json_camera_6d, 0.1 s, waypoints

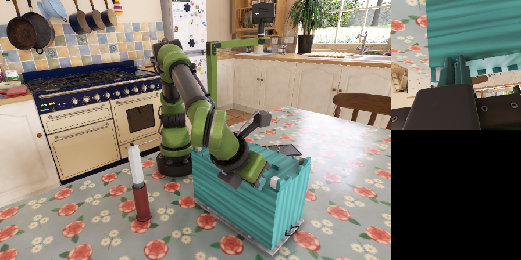R 133 112 508, 51 52 68, -67 -26 70, 6. Camera 500, -5 -92 -39
{"arm": {"position": [0.133, 0.112, 0.508], "rotation": [-0.542, 0.812, -0.217, -0.665, -0.257, 0.701], "gripper": 0.006}}

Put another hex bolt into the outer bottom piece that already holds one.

{"arm": {"position": [0.132, 0.114, 0.508], "rotation": [-0.540, 0.811, -0.225, -0.668, -0.250, 0.701], "gripper": 0.000}}
